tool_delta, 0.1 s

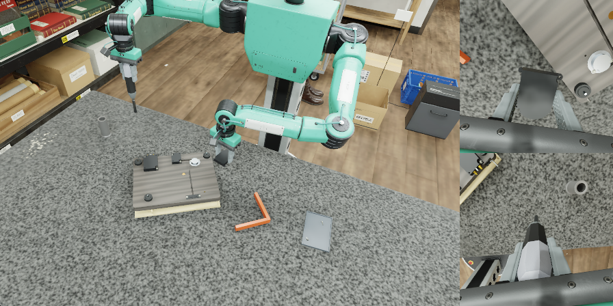R -355 688 1121, 0 100 -1, -95 0 32, 32. L 29 869 883, 1 100 1, -80 0 60, 49. Base. Camera 1751, 4 69 72, 100 -6 0

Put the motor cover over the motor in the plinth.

R500500499500500500490 L526549496500501535495 B500500500
